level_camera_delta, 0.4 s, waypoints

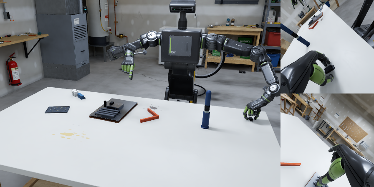R -57 458 1456, 0 94 -34, -2 -34 -94, 72, tips 15 -12 123, 15 106 123, 6 43 75, -10 40 66, -21 39 59. L 702 700 1397, 0 100 0, 100 0 -8, 35, tips 15 -22 124, 24 -72 126, 6 -72 126, -10 -40 66, -21 -39 60. Base. Camera 1476, 0 36 93, 100 0 0

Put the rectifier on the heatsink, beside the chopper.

R500500500500500500501t500500500i500501500m500500500r500500500l500500499 L500500499500500500489t500495500i500507500m500506500r500500499l500500500 B500500500
